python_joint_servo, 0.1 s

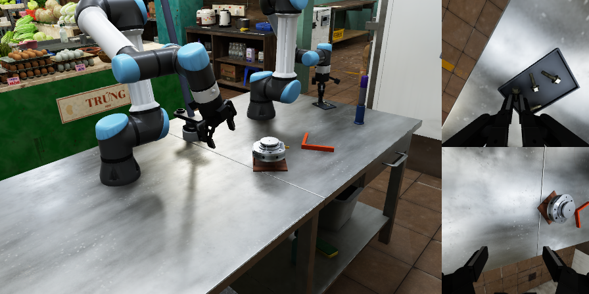R joints -9 -12 119 104 70 -9, 463 -264 231, -1 34 -94, 1 94 34, 85. L joints -89 3 141 144 90 124, 199 773 32, 0 0 -100, 55 -83 0, 10. Camera 1184 -959 673, -65 62 -43, 70 71 -4
right.servo_j([-0.157, -0.204, 2.077, 1.816, 1.224, -0.161])
right.gripper.move(0.085)
left.servo_j([-1.561, 0.048, 2.457, 2.505, 1.570, 2.168])
left.gripper.move(0.010)

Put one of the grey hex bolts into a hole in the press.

left.servo_j([-1.560, 0.014, 2.446, 2.460, 1.568, 2.167])
